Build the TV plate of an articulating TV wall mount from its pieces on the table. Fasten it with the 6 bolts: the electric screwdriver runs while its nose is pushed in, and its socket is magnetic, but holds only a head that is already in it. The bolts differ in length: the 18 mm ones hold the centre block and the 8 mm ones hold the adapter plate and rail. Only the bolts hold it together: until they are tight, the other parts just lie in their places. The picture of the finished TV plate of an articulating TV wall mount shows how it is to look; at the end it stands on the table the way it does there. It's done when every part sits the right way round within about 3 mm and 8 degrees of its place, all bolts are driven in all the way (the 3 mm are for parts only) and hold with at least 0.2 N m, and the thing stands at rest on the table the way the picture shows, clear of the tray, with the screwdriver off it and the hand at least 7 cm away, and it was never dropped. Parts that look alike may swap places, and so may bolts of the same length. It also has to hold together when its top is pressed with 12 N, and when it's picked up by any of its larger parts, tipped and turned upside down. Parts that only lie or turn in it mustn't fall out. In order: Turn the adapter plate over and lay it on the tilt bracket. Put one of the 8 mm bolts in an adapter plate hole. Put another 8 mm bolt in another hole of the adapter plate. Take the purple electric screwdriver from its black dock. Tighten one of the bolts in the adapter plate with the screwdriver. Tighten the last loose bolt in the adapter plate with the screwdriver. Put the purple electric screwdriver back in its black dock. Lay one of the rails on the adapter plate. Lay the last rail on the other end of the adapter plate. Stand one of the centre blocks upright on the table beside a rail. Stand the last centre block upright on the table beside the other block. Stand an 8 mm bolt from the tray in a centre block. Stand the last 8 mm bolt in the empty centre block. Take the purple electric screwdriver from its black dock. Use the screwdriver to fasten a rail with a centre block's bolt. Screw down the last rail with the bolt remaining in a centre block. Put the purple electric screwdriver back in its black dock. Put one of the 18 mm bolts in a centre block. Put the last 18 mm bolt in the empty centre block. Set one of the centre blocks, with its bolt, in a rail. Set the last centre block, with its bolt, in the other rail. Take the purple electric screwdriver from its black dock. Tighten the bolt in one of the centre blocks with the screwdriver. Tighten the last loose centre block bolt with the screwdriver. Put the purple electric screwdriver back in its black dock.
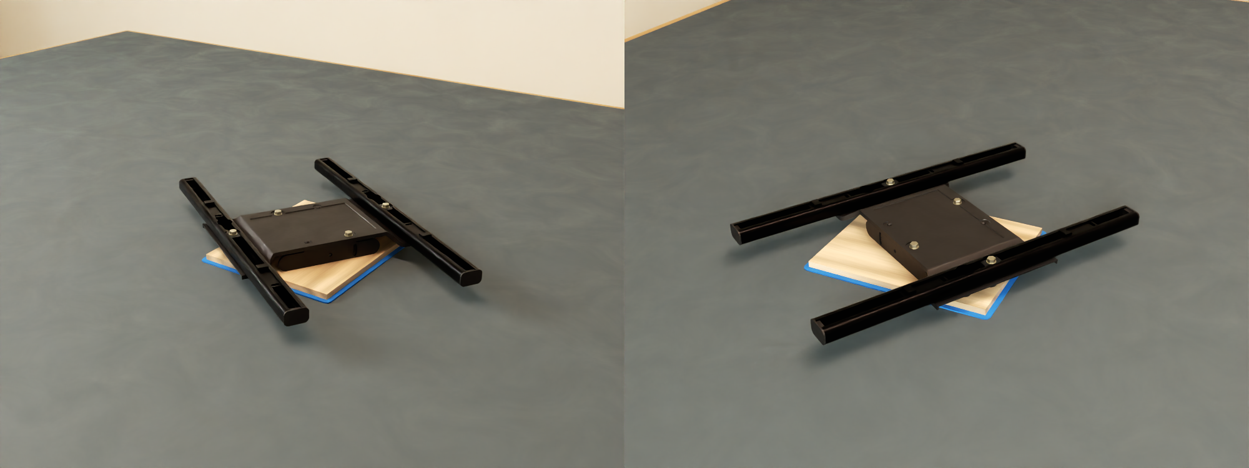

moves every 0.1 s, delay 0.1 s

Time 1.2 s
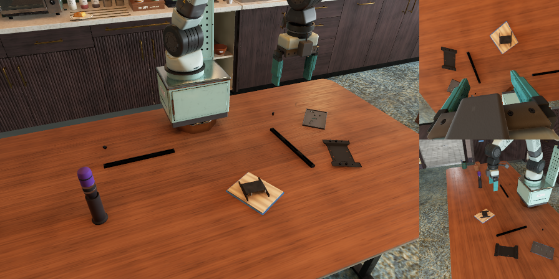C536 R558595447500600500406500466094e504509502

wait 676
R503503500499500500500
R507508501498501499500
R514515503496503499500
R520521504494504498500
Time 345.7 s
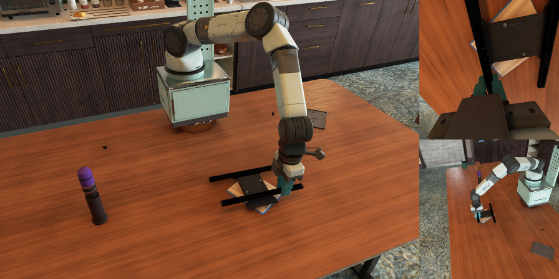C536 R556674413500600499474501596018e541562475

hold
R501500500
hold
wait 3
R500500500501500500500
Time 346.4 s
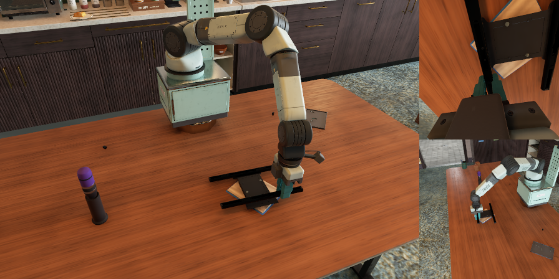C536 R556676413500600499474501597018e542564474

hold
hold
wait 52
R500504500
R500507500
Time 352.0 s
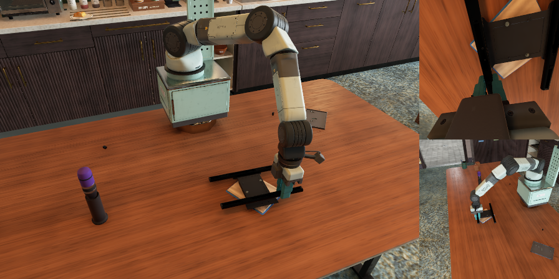C536 R556676413500600500474500597018e541565473

R501509500
R501508500
R500505500
hold
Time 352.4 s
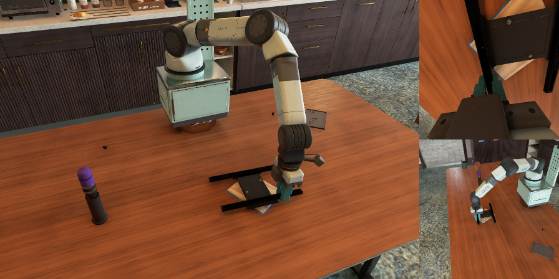C536 R556679413500600500474500597018e542567473

hold
hold
R500500500501500500500
hold
hold
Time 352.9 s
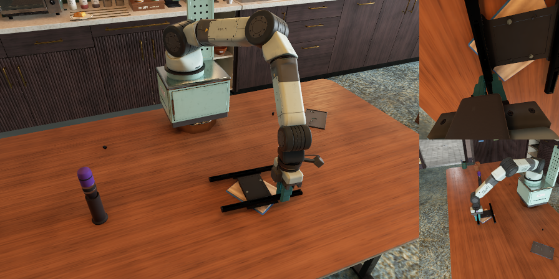C536 R556679413500600500474500597018e542567472

R500502500
R500503500
R500504500
R500503500
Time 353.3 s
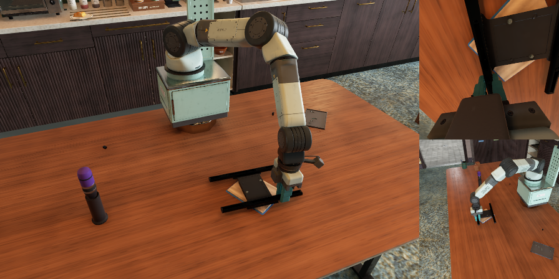C536 R556680413500600501474499597018e541568472

R500504500
R500503500
R500500500
hold
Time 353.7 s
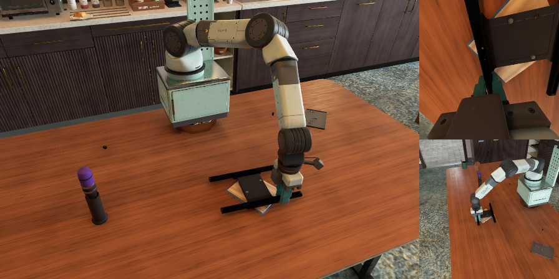C536 R556681413499600501474499597018e542569472

hold
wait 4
R500500500500500500514
R500500500500500500512
hold
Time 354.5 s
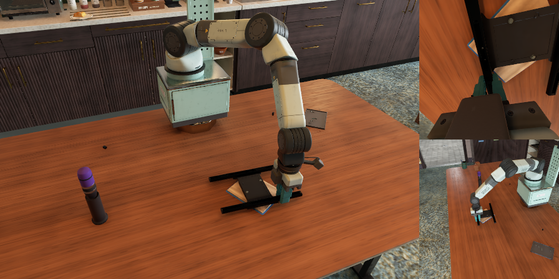C536 R556681413500600501474499597018e542569472

hold
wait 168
R500494500
R500487501500499500500
R504483507500494500500
